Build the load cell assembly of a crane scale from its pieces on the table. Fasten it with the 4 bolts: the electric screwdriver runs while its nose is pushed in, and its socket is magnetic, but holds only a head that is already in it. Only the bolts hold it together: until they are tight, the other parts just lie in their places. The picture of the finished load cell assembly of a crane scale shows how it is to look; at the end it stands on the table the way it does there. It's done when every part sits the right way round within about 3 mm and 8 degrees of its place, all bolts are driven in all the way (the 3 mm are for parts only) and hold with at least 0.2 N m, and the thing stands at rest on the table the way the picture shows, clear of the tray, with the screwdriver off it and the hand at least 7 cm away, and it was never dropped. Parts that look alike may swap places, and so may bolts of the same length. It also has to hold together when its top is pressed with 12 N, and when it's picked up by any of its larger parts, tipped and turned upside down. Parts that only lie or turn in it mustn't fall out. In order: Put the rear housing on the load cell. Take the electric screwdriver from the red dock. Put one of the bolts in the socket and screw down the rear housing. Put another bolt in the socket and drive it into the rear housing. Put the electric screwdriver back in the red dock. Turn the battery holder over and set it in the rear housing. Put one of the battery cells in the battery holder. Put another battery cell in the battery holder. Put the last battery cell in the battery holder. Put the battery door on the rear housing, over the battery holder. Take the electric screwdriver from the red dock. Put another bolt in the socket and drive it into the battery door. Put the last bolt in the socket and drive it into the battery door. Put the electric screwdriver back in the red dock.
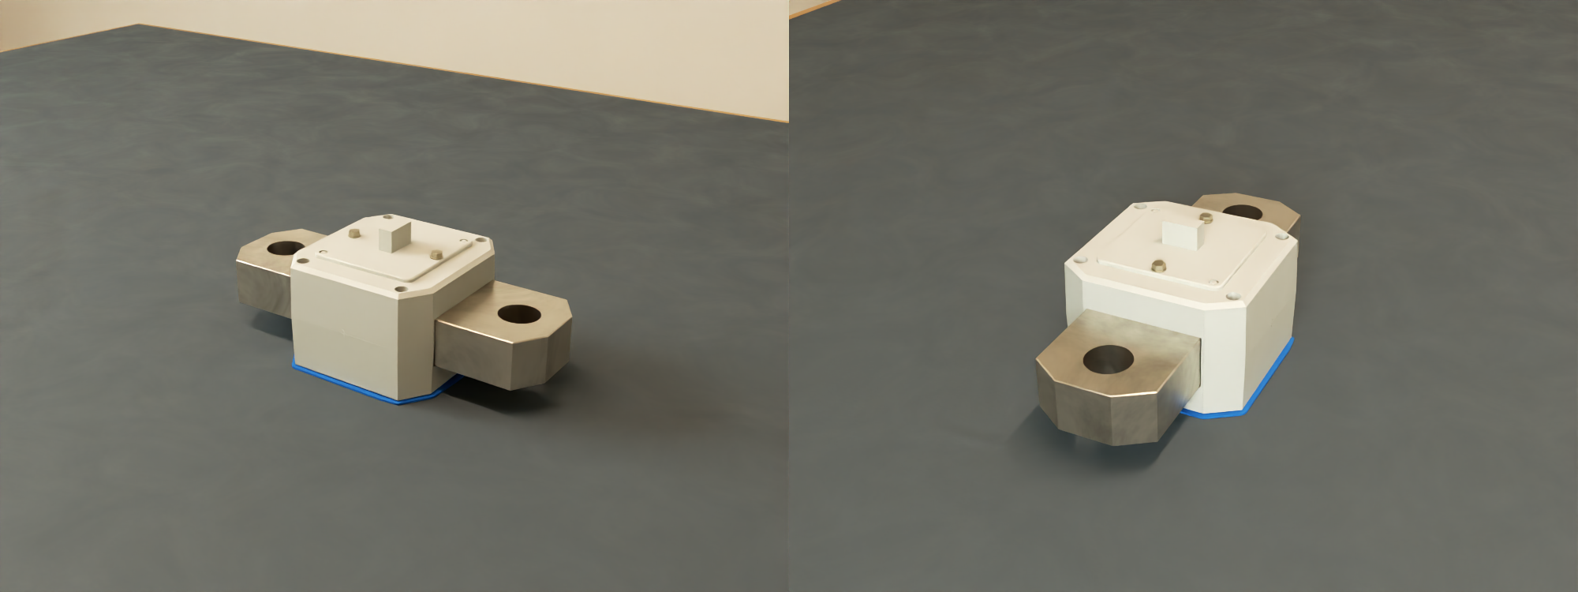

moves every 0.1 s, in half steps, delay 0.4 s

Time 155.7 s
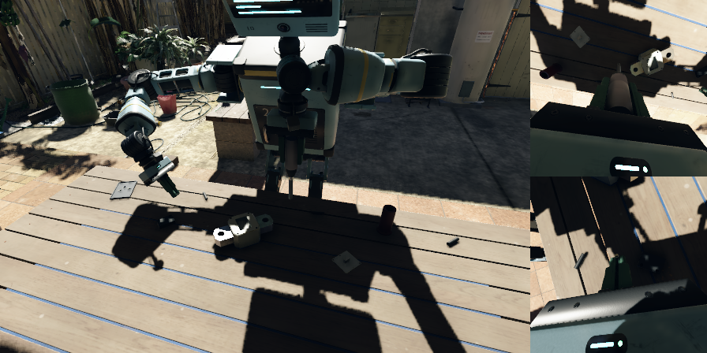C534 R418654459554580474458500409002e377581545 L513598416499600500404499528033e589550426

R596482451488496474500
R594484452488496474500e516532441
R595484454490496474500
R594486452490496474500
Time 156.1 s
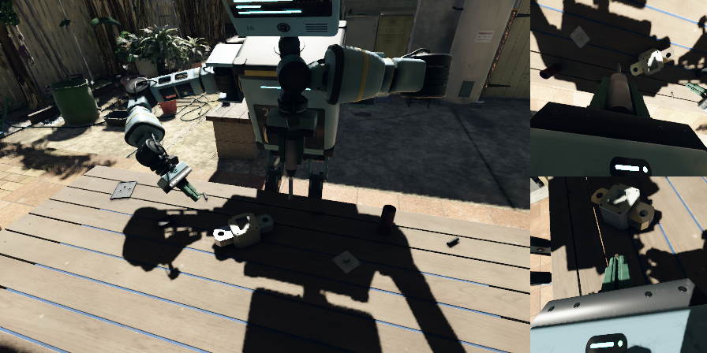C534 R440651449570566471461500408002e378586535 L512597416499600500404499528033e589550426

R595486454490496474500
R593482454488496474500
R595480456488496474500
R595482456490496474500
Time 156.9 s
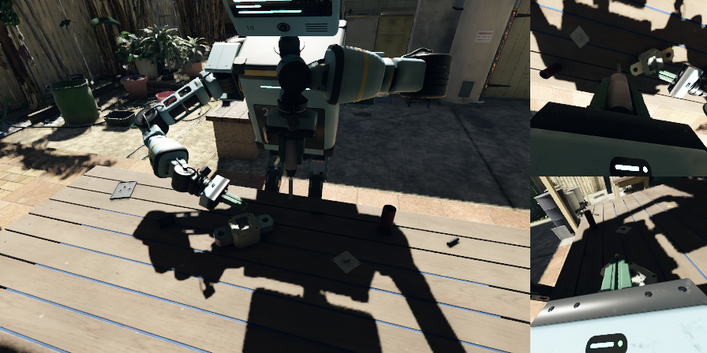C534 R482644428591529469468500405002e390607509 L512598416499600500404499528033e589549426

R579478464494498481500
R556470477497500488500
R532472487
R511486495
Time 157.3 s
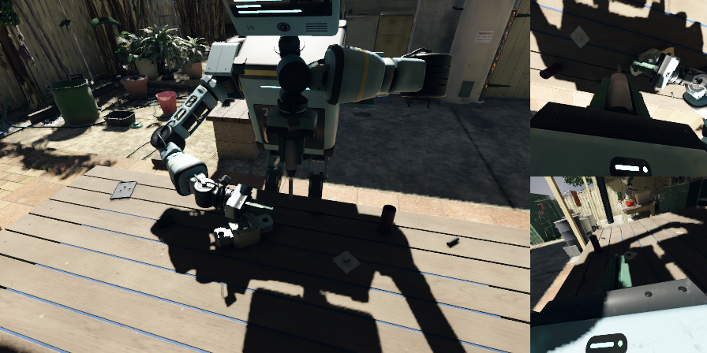C534 R506639418596505472472500404002e410623496 L512598416499600500404499528033e589549426

hold
hold
hold
hold
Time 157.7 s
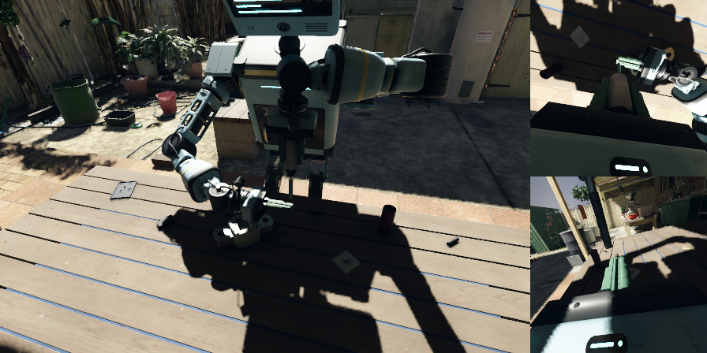C534 R514634414596500472472500404002e416625492 L512597416499600500404499528033e589549426

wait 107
R501498502
R500490506
R498482509
R498484507
R499488504
R500488500
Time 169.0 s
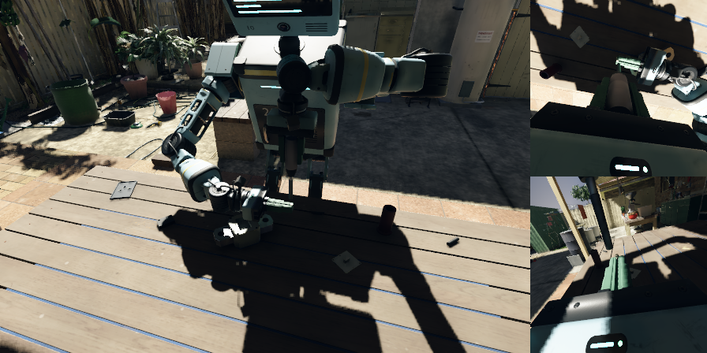C534 R514634415596500472472500404002e416625492 L513598416499600500404499528033e589549426

R500488500
R500490500e496492495
R500494500499500498509
R499498502
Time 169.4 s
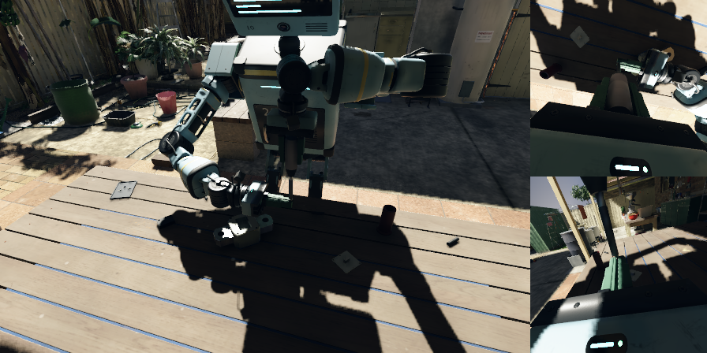C534 R514631416596500472472500404002e414623492 L512597416499600500404499528033e589549426

R497500503
R495500506
R495498506
hold
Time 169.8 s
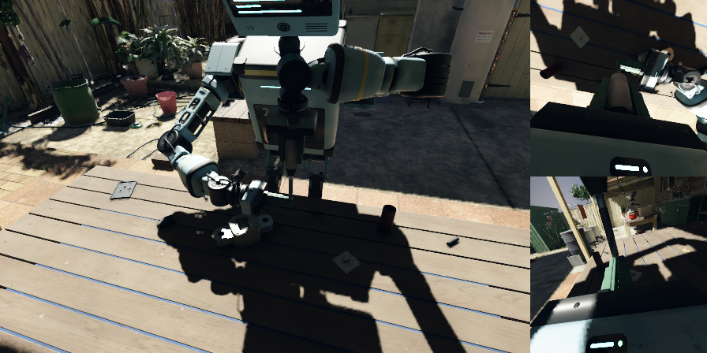C534 R513630416596500472472500404003e413622492 L512597416499600500404499528033e589549427

R499498502
R500494500
R500490500
R500488500
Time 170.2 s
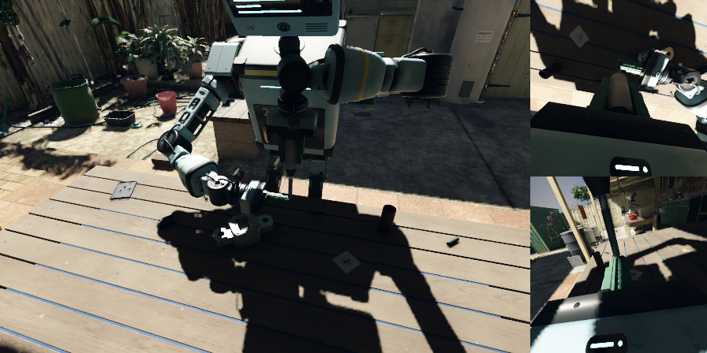C534 R513630417596500472472500404003e412622492 L512597416499600501404498528033e589549426

R498488501
hold
hold
R500502500
R502506501
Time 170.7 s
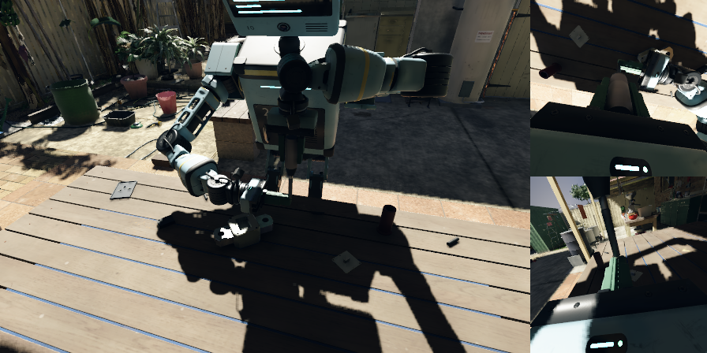C534 R513629417596500472472500404003e412622492 L512597416498600501404498528033e589549426

R501504502
hold
hold
hold
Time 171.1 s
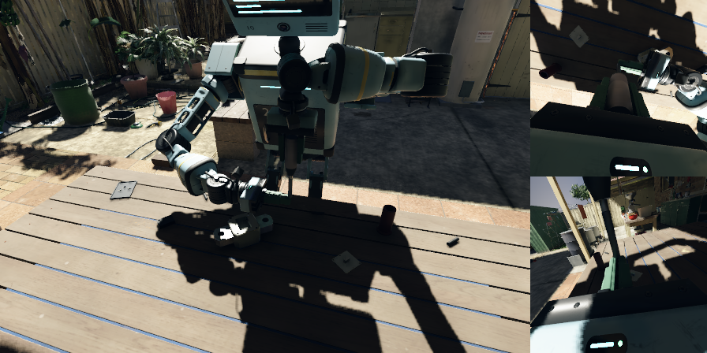C534 R513629417596500472472500404003e412621492 L512597416499600501404498528033e589549427

R500500500
hold
hold
hold
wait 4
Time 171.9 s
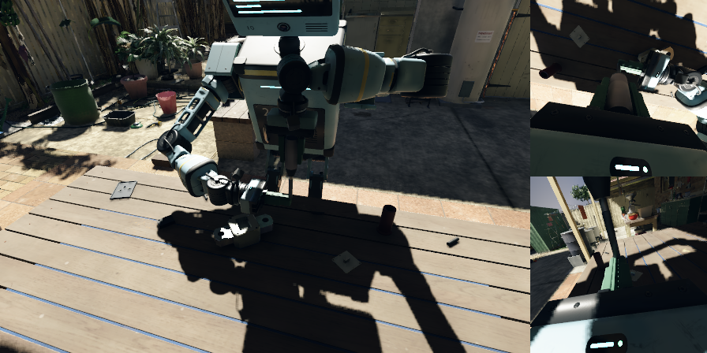C534 R513630417596500472472500404003e412622492 L512597416499600501404499528033e589549426

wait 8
R500500500500500500515
hold
hold
hold
hold
hold
hold
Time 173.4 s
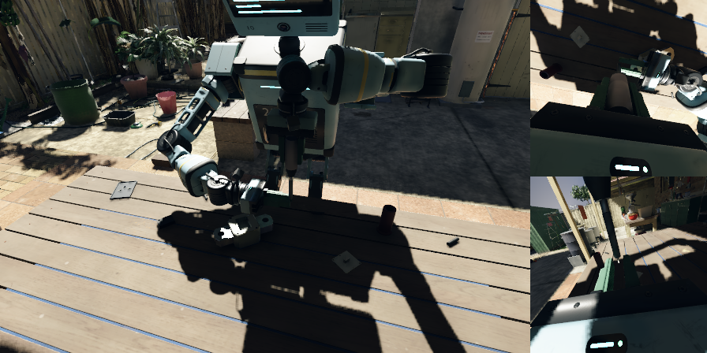C534 R513630417596500472472500404018e412622492 L513598416499600500404499528033e589549426

R500508500
R500516500
R498520501
R499520502
R501514502
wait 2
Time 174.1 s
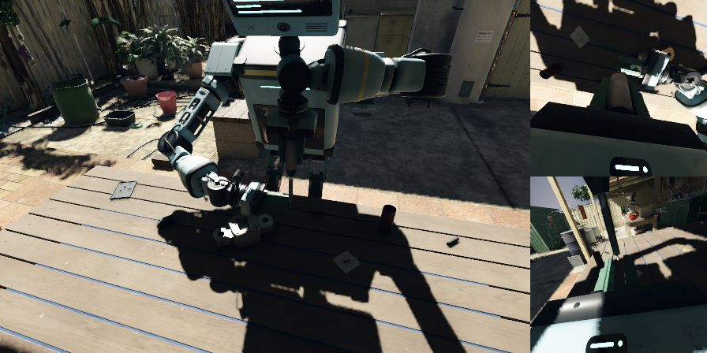C534 R513631417596500472472500404018e413623493 L512598416499600500404499528033e589549426

hold
hold
hold
hold
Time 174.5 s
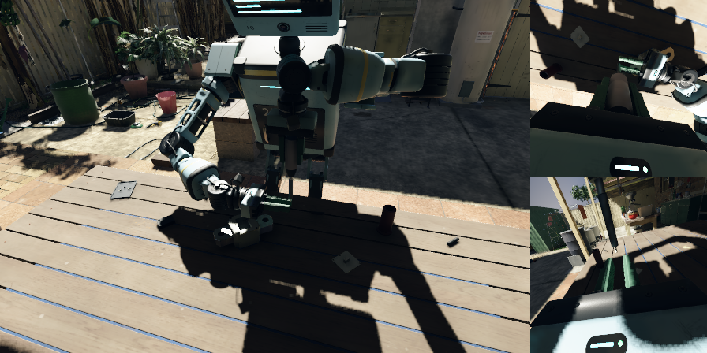C534 R513634417596500472472500404018e414625493 L512597416499600500404499528033e589549426

hold
hold
hold
hold
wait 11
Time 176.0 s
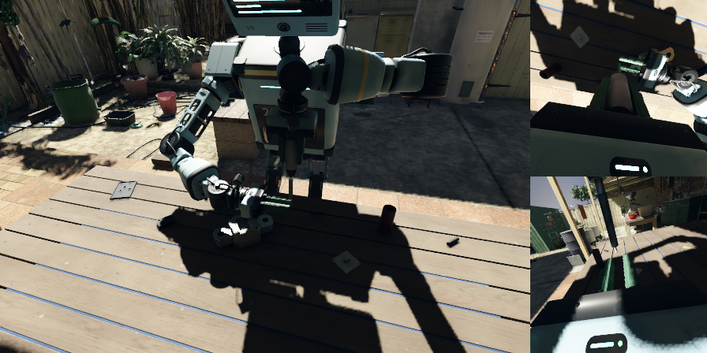C534 R513634417596500472472500404018e414625493 L512598416499600500404499528033e589549426

hold
hold
hold
hold
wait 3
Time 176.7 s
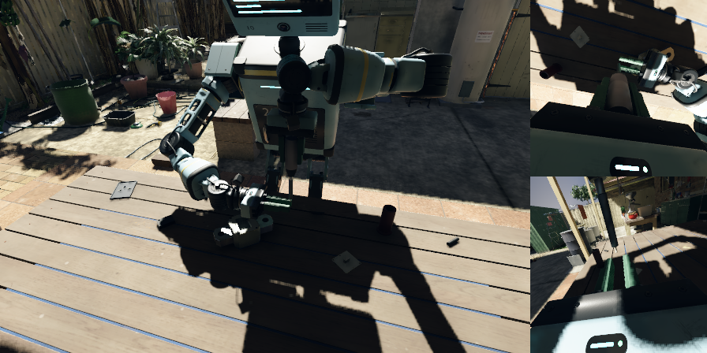C534 R513634417596500472472500404018e414625493 L512598416499600500404499528033e589549426

hold
hold
hold
hold
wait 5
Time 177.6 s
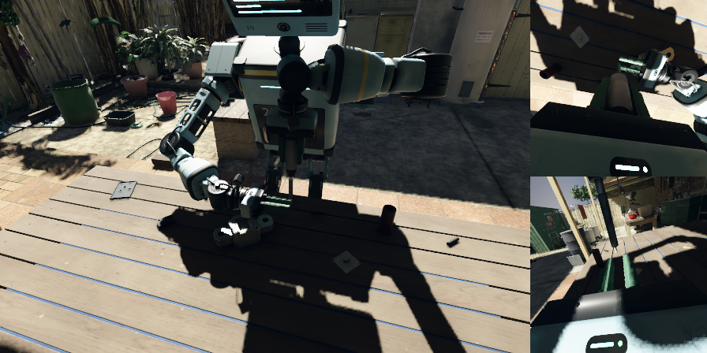C534 R513634417596500472472500404018e414625493 L512598416499600500404499528033e589549426

hold
hold
hold
hold
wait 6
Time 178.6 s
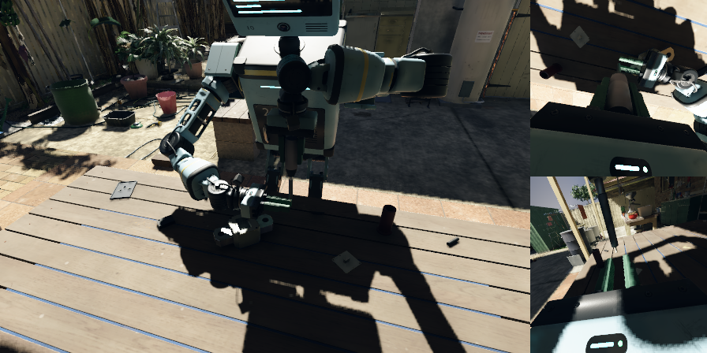C534 R513634417596500472472500404018e414625493 L512598416499600500404499528033e589549426

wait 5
R492500502 L492502502
R469500509 L475510507500504500500
R445502518 L454520513500506500500
R428504525502498506500 L433528521500508500500
R420506534503496512500e439462534 L422534527500510500500
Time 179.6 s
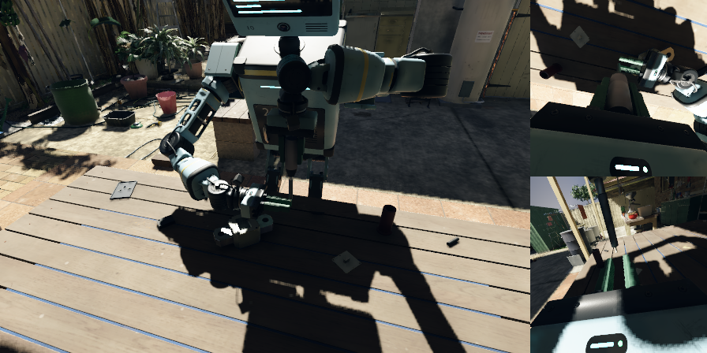C534 R513634417596500472472500404018e413625494 L512598416499600500404499528033e589549426

R414510542506496519500 L420536527500510500500
R409516545508494527500 L420536527500510500500
R405516546507492531500 L422536527500510500500
R405518546507494531503 L428538525498508501500
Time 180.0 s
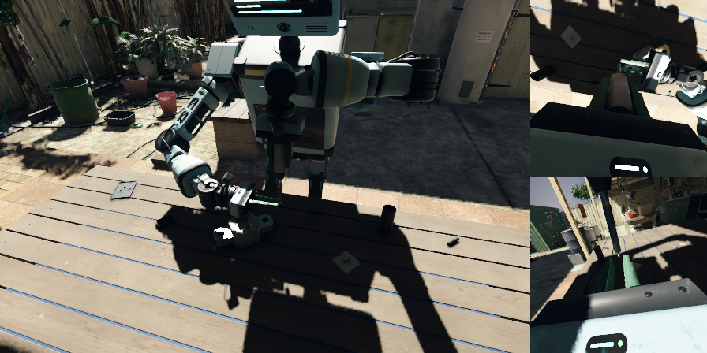C534 R502635420596502472472500404018e407623499 L503602419499600500405499532033e580551425

R403520547507494531500 L431538522498508501500
R403522547507492531496e460440543 L441538519500508500500
R407522546507492531500 L456538515
R410520543507494531500 L471538508500502500500
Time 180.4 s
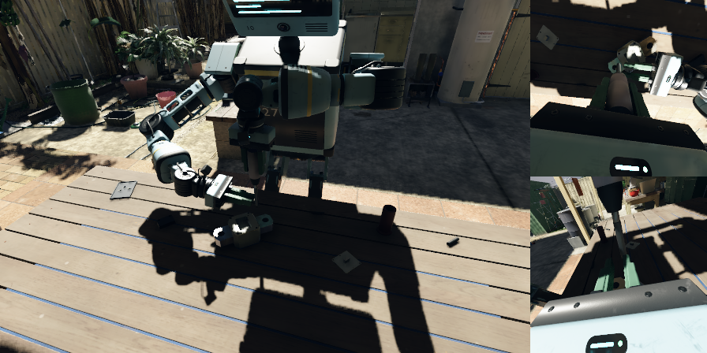C534 R483638430595520477476500403018e392610508 L486610425500600501408500539033e563555426

R409518545507494531500 L485536504
R407516546507492531500 L492528502
R403516545505492532500 L499514502
R403516545505494532500
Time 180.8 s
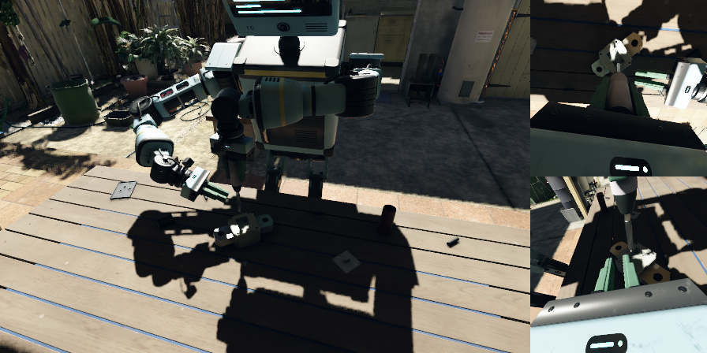C534 R459643441587546483481499402017e382596520 L472620430500600500410500544033e549562430

R403516547505494532503
R404518549505494532500e491470540
R399518548505494532500 L500498500
R399516548503494532497
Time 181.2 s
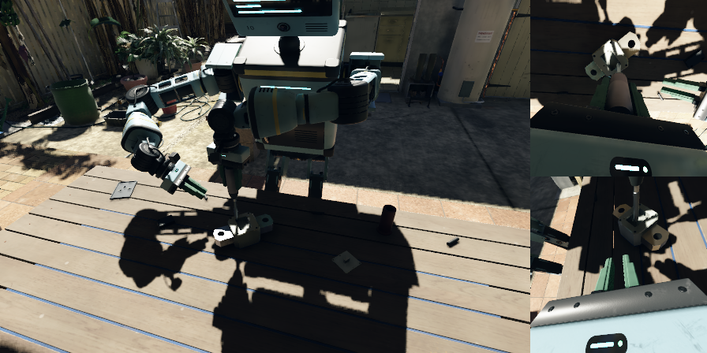C534 R441646450576563488485500401017e379590528 L471625430500600500410500544033e548564430

R400516550503492532500
R402516549503492530500
R401514547503494530500
R399510548503494532493
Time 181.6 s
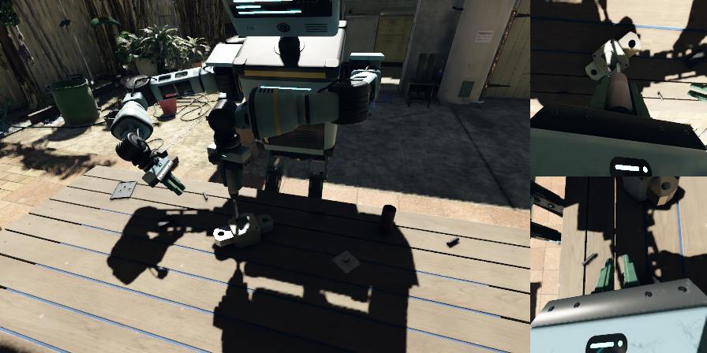C534 R419650460560580494489500401017e377584537 L471625430500600500410500544033e548564430

R401510547503494532500
R400510544501494533500
R402512541501494531500
R400514542501494531500
